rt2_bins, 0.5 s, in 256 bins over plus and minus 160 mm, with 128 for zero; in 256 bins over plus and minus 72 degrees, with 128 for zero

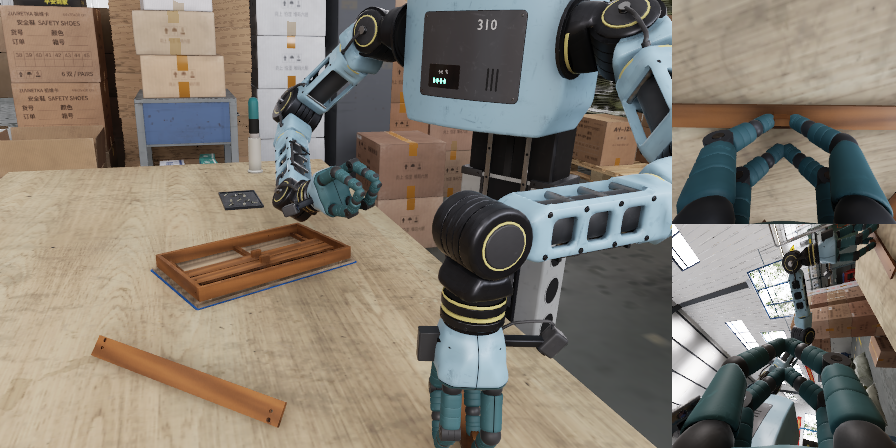R 327 -34 186, 13 93 34, -16 36 -92, 0, tips 19 -4 131, 19 7 131, -19 6 131, -19 -4 131. L 535 300 23, 0 0 -100, 71 70 0, 12, tips 19 12 130, 19 -16 131, -19 -5 130, -19 5 130. Base. Camera 958 545 411, -66 -68 -32, -72 70 2

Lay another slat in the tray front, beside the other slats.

0 128 128 128 128 128 128 255 128 128 128 128 128 128 128 128 128 128 128 128 125 76 177 128 128 110 255 128 128 128 128 128 128 128 128 128 128 128 128 128 128 128
